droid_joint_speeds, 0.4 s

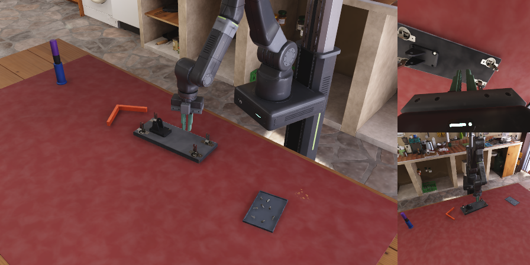R joints -14 39 104 2 33 -37, 488 43 79, 7 4 -100, -76 65 -3, 10. Torso joints 438. Base. Camera 1079 1170 971, -40 -70 -59, -87 50 0

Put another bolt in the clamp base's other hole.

[-0.66, 0.11, -0.11, -0.51, 0.37, 0.00, 0.91, 0.000, 0.000, 0.000, 0.000]
